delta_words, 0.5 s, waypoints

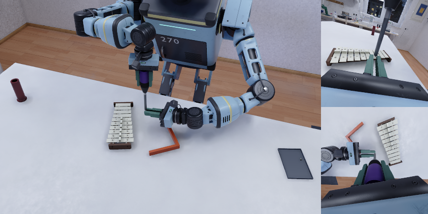R -63 721 953, -1 100 -5, -100 -1 7, 37. L -55 877 952, -94 12 32, 32 -1 95, 8. Base. Camera 965, 0 67 75, 100 0 0

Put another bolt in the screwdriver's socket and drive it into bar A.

R left 1 up 1 tipaway 0 close 36 L right 8 near 5 tipaway 0 open 9
